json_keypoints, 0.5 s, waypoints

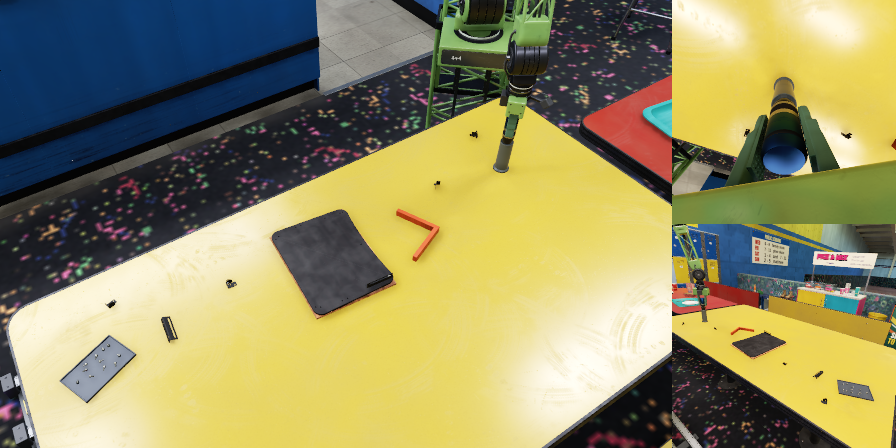R 616 112 901, 0 0 -100, 100 -10 0, 36. Base. Camera 2023 -78 1971, -66 -16 -73, -20 98 -3
{"arm": {"points": [615.7, 111.7, 1021.1, 588.0, 114.5, 901.0, 643.9, 109.2, 901.1]}, "base": [0.0, 0.0, 0.000]}

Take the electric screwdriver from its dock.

{"arm": {"points": [615.4, 111.4, 1040.0, 604.9, 111.9, 920.0, 626.1, 109.7, 920.1]}, "base": [0.4, -0.5, 0.000]}
